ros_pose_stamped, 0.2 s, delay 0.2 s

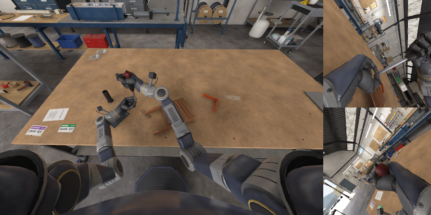R 507 224 346, -23 97 3, 97 22 7, 0, tips 35 65 102, 20 38 68, 5 37 68, -9 32 64, -21 30 62. L 520 152 167, 0 -98 20, -100 0 0, 0, tips 17 -41 106, 19 -53 108, 7 -45 63, -10 -43 56, -22 -42 51. Base. Head 0 55. Camera 106 1 698, 57 0 -82, 0 -100 0
right_pose: {position: {x: 0.5066, y: 0.2236, z: 0.3460}, orientation: {x: -0.414, y: -0.560, z: -0.466, w: 0.547}}
right_gripper: {position: 0.0000}
right_thumb: {thumb_x: 0.0350, thumb_y: 0.0652, thumb_z: 0.1022}
right_index: {index_x: 0.0200, index_y: 0.0379, index_z: 0.0683}
right_middle: {middle_x: 0.0051, middle_y: 0.0368, middle_z: 0.0683}
right_ring: {ring_x: -0.0089, ring_y: 0.0319, ring_z: 0.0644}
right_little: {little_x: -0.0212, little_y: 0.0305, little_z: 0.0620}
left_pose: {position: {x: 0.5201, y: 0.1524, z: 0.1673}, orientation: {x: 0.448, y: -0.447, z: 0.547, w: 0.548}}
left_gripper: {position: 0.0000}
left_thumb: {thumb_x: 0.0167, thumb_y: -0.0414, thumb_z: 0.1061}
left_index: {index_x: 0.0189, index_y: -0.0535, index_z: 0.1081}
left_middle: {middle_x: 0.0068, middle_y: -0.0454, middle_z: 0.0626}
left_ring: {ring_x: -0.0100, ring_y: -0.0428, ring_z: 0.0561}
left_little: {little_x: -0.0217, little_y: -0.0421, little_z: 0.0509}
base: {forward: 0.0000, left: 0.0000, turn_left: 0.000}
head: {pan: -0.001, tilt: 0.958}

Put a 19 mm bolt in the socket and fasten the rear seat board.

right_pose: {position: {x: 0.5048, y: 0.2250, z: 0.3397}, orientation: {x: -0.412, y: -0.556, z: -0.467, w: 0.551}}
right_thumb: {thumb_x: 0.0339, thumb_y: 0.0731, thumb_z: 0.0974}
right_index: {index_x: 0.0212, index_y: 0.0457, index_z: 0.0552}
right_middle: {middle_x: 0.0055, middle_y: 0.0428, middle_z: 0.0558}
right_ring: {ring_x: -0.0097, ring_y: 0.0408, ring_z: 0.0534}
right_little: {little_x: -0.0219, little_y: 0.0391, little_z: 0.0478}
left_pose: {position: {x: 0.5202, y: 0.1519, z: 0.1691}, orientation: {x: 0.448, y: -0.448, z: 0.547, w: 0.547}}
left_thumb: {thumb_x: 0.0208, thumb_y: -0.0576, thumb_z: 0.0949}
left_index: {index_x: 0.0220, index_y: -0.0382, index_z: 0.0974}
left_middle: {middle_x: 0.0068, middle_y: -0.0455, middle_z: 0.0625}
left_ring: {ring_x: -0.0101, ring_y: -0.0429, ring_z: 0.0554}
left_little: {little_x: -0.0213, little_y: -0.0423, little_z: 0.0509}
